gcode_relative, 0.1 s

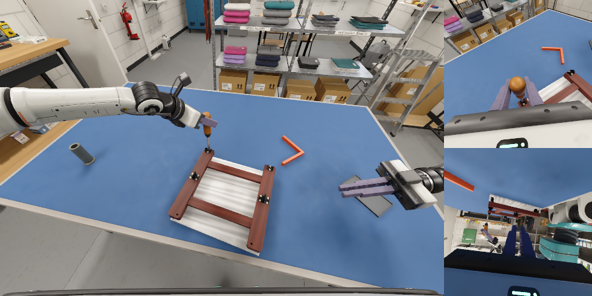R 365 -372 145, 0 95 -32, -100 0 0, 10. L 618 42 208, 53 -50 -68, -69 -73 0, 35. Base. Camera 147 0 589, 66 0 -75, -1 -100 0

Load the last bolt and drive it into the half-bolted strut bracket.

T1 G91 G1 X0.0 Y0.0 Z0.0 A0.0 B0.0 C0.0 S9.8
T2 G91 G1 X0.0 Y-0.3 Z-0.3 A0.0 B0.0 C0.0 S0.1
